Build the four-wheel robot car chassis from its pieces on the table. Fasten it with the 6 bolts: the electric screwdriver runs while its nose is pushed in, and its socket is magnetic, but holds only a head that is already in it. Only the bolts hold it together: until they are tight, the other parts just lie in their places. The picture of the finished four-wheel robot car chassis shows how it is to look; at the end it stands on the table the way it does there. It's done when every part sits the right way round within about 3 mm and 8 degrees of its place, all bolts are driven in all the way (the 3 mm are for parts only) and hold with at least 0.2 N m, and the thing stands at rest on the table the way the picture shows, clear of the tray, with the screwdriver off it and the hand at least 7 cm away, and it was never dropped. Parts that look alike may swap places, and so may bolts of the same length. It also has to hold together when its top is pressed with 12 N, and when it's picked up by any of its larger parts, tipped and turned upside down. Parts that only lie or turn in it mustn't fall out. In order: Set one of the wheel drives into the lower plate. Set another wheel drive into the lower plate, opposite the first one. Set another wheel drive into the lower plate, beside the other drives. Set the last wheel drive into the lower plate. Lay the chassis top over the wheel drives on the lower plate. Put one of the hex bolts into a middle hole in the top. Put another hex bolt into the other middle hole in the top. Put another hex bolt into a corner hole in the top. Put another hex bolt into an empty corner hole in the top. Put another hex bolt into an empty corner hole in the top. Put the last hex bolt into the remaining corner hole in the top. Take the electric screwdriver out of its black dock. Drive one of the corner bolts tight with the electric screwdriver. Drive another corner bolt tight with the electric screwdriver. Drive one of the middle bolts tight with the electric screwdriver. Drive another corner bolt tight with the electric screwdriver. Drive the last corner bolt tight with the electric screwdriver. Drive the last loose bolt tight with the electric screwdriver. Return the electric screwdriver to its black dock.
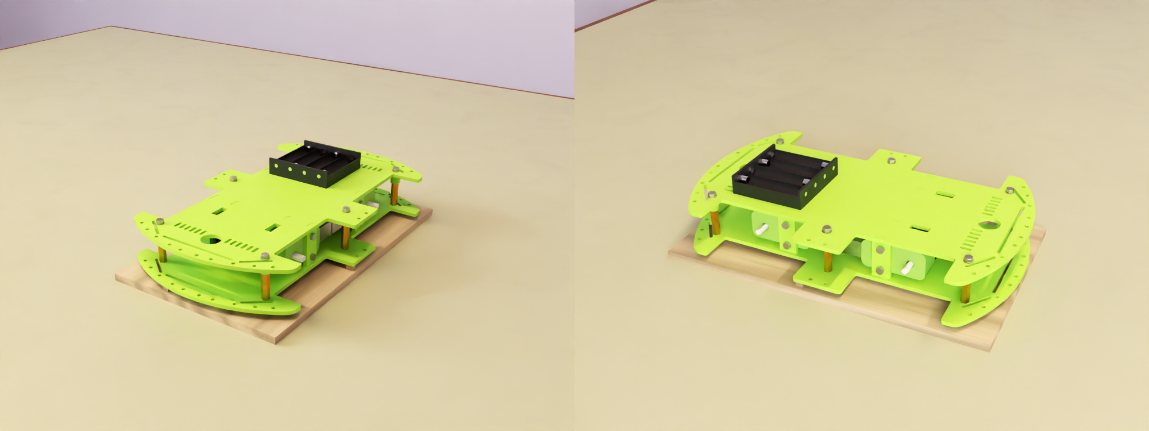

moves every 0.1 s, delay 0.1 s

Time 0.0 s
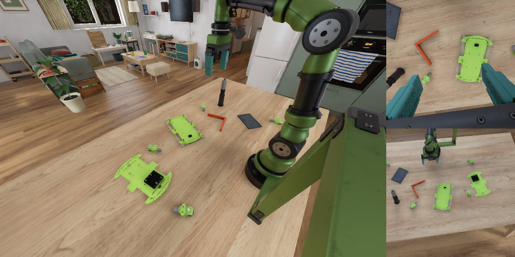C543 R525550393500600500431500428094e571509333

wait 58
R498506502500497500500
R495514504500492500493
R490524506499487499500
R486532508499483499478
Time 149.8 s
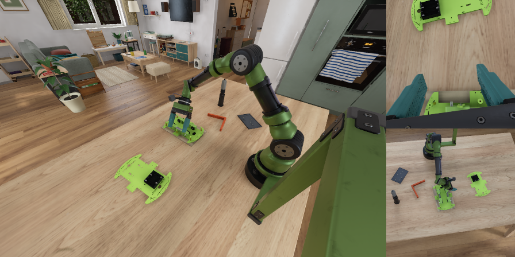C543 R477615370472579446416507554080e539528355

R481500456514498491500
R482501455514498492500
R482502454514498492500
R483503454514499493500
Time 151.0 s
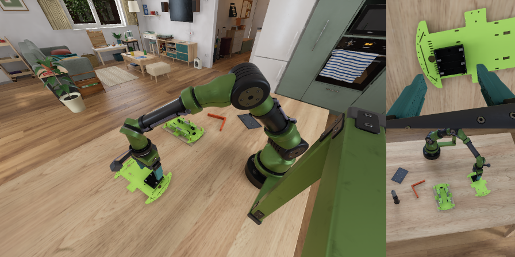C543 R456623316501600499416502554080e525531314

R500508500
hold
hold
R500500500
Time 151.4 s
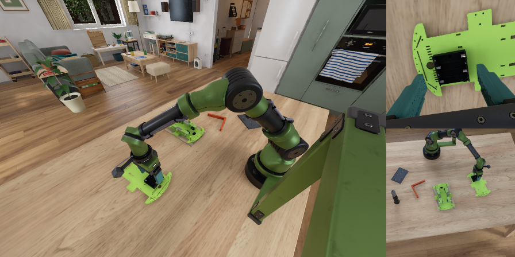C543 R456628316501600499416502554080e523533315

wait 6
R500502500
R500510502
R501518503
R501520502
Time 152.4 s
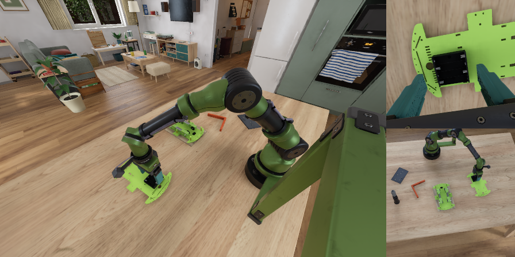C543 R456631317501600499416502554080e522534315

R500516500
R500511500501500500500
R500506500
R500503500
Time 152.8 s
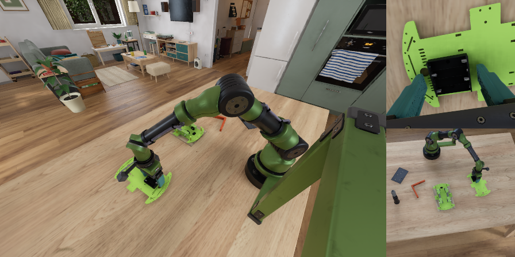C543 R456637317501600500416501554080e520536314

hold
hold
R500500500500500500460
R500500500500500500460
R500500500500500500460
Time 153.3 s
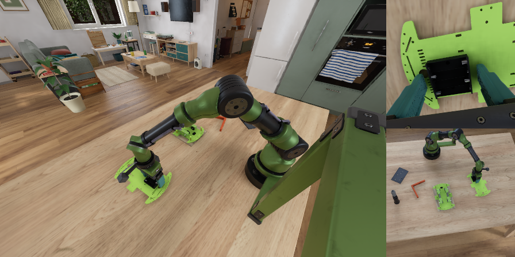C543 R456637317501600500416501554080e520536314

hold
R500500500500500500460
R500500500500500500460
R500500500500500500490
R500500500500500500490
R500500500500500500490
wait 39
R500496500
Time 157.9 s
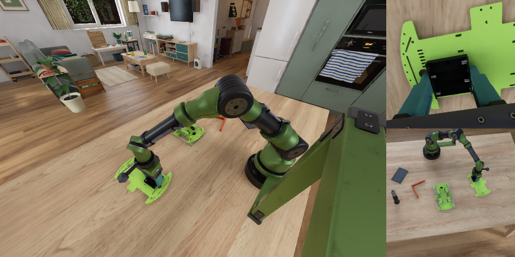C543 R456637317501600500416501554058e520536314

R500487500
R501477503
R503471510
R506473522500501500500
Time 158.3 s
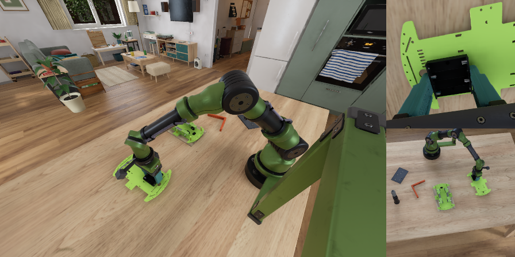C543 R457631318501600500416501554058e522534315

R509481536
R513488545500502499500
R515491548500502500500
R515492548500502500500
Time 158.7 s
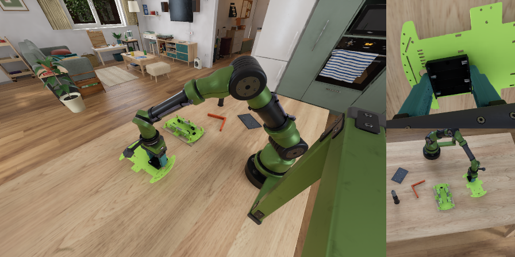C543 R463623336501600499417502556058e528527323

R515492548500502500500
R516492547500502500500
R516492547501502501500
R516493548501503501500
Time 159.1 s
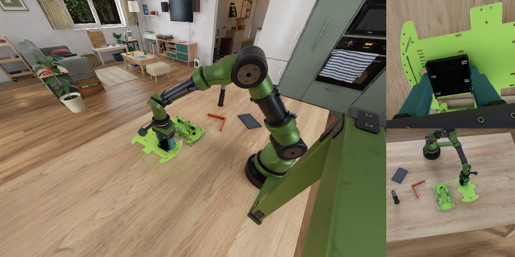C543 R470619356501600499419501558058e532525330

R517494549
R518496548500502501500
R519498547501502501500
R519499547501503501500
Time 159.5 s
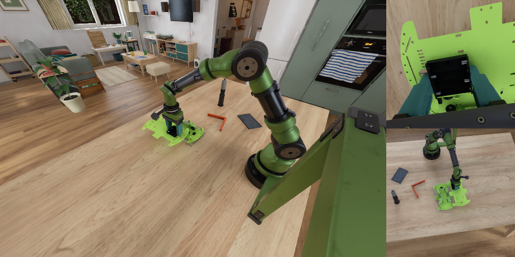C543 R478618377500600500421500561058e535524338

R519500547
R518501544500502500500
R516504539500502500500
R512508530501502500500
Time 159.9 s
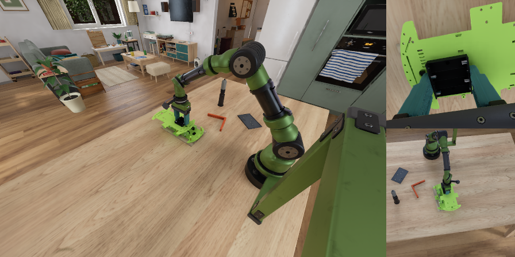C543 R486618396500600500423500564058e536526347

R507514517
R503514507
R501509502500500500500
hold
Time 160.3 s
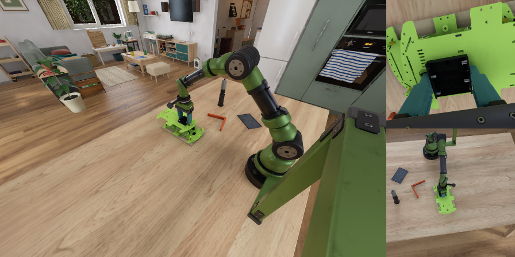C543 R488623400500600501423500564058e535529350

hold
R500499500
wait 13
R503500497
R509500492
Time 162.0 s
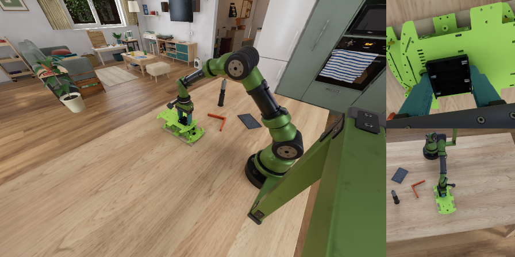C543 R489624400500600500423500564058e535529350

R515500486e512488494
R520500482
R520501483
R515503488
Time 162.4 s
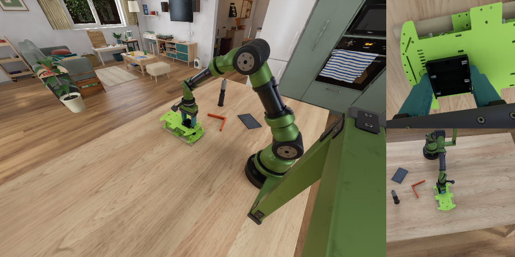C543 R495624394499600501423499564058e539524347

R509504493
R504503497
R501502499
R500502500
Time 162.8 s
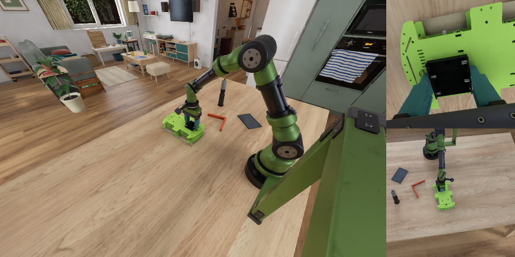C543 R499626391500600500423500564058e541522345

R500502500
R500502500
R500501500500500500515
hold
